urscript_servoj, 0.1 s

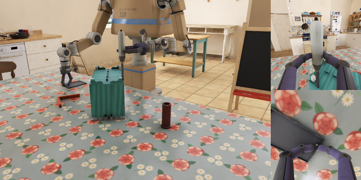R joints 27 1 1 56 -4 -82 -22, 441 -286 10, 0 0 -100, 91 42 0, 10, tips 0 -13 130, 0 13 131. L joints -5 15 11 112 -21 -15 112, 518 318 323, 98 -19 -3, -19 -98 0, 24, tips 0 24 147, 0 -16 143. Torso joints 605. Base. Camera 1268 1015 494, -72 -61 -33, -64 77 -1
servoj([0.4681, 0.0167, 0.0172, 0.9687, -0.0730, -1.4312, -0.3835]) # right
rq_move(235) # right
set_thumb([0.000, -0.013, 0.130]) # right
set_index([0.000, 0.013, 0.131]) # right
servoj([-0.0857, 0.2615, 0.1897, 1.9566, -0.3741, -0.2541, 1.9471]) # left
rq_move(207) # left
set_thumb([0.000, 0.024, 0.147]) # left
set_index([0.000, -0.016, 0.143]) # left
set_torso([0.605])
set_base([0.000, 0.000, 0.0000])

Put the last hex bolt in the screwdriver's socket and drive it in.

servoj([0.4754, 0.0117, 0.0162, 0.9488, -0.0384, -1.4194, -0.3450]) # right
set_thumb([0.000, -0.014, 0.131]) # right
servoj([-0.0892, 0.2647, 0.1881, 1.9503, -0.3819, -0.2522, 1.9499]) # left
rq_move(238) # left
set_thumb([0.000, -0.006, 0.132]) # left
set_index([0.000, 0.017, 0.127]) # left
set_base([0.000, 0.000, -0.0001])
